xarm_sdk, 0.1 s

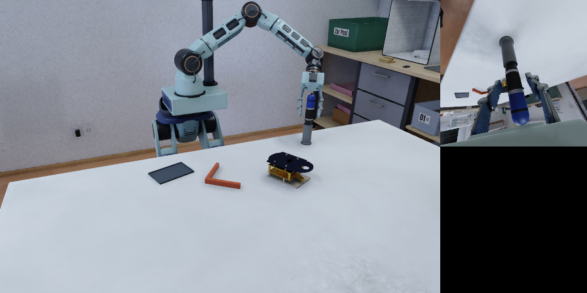R 382 432 147, 58 -41 -70, 56 83 -2, 64. Base. Camera 1581 -430 663, -85 32 -43, 35 93 -1
arm.set_servo_cartesian([382.5, 432.3, 146.8, -178.3, 45.2, 147.3])
arm.set_gripper_position(395)
base.move(0.0, 0.0, 0.0)

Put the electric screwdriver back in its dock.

arm.set_servo_cartesian([366.5, 443.5, 165.6, -178.4, 45.2, 147.3])
base.move(0.0, 0.1, 0.0)
